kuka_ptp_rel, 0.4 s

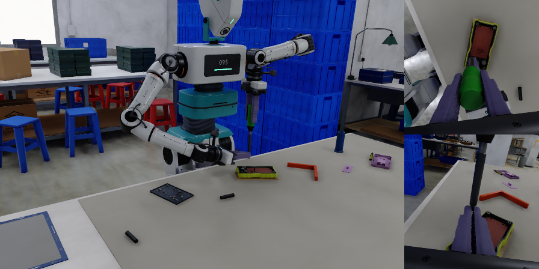R joints 26 47 -66 98 -40 39 -106, 348 -2 850, 1 98 -22, 100 -1 0, 3. L joints 110 16 -99 110 -73 81 -9, 348 8 1015, 0 0 -100, 98 -18 0, 32. Torso joints 393. Base. Camera 1413 -984 1401, -78 54 -31, 56 83 3

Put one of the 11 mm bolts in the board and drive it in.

R: PTP_REL {A1 0.08, A2 0.10, A3 -0.01, A4 0.20, A5 -0.04, A6 -0.08, A7 0.17}
R: GRIP(3.3)
L: PTP_REL {A1 -0.96, A2 0.20, A3 1.26, A4 0.05, A5 -0.55, A6 1.09, A7 -20.12}
L: GRIP(0.1)
SET_torso({t1 -1.3})
